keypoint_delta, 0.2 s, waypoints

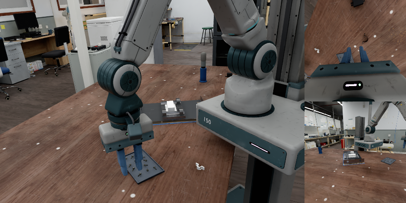R -77 359 442, 0 100 0, -91 0 -42, 26. Base. Camera 497, -3 40 92, 100 7 0

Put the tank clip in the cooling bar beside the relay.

R504500495499500500500500499 B500500500
